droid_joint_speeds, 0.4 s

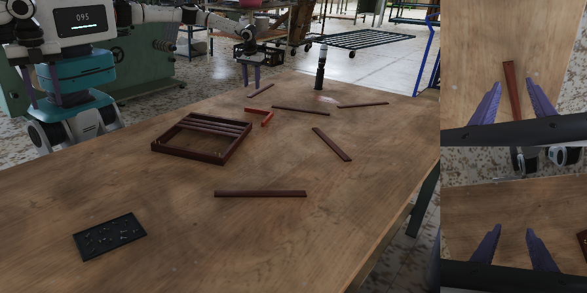R joints 96 69 -79 126 -79 102 -101, 350 -284 218, 0 0 -100, 34 94 0, 51. L joints 83 68 -97 56 -96 76 -96, 462 655 56, -2 20 -98, -100 -6 0, 51. Torso joints 330. Base. Camera 1299 -700 559, -53 70 -47, 79 61 0

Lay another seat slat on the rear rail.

[0.00, 0.00, 0.00, 0.00, 0.00, 0.00, 0.00, 0.60, -0.06, -0.04, 0.00, -0.05, 0.02, -0.05, 0.00, 0.60, 0.000, 0.000, 0.000, 0.000]
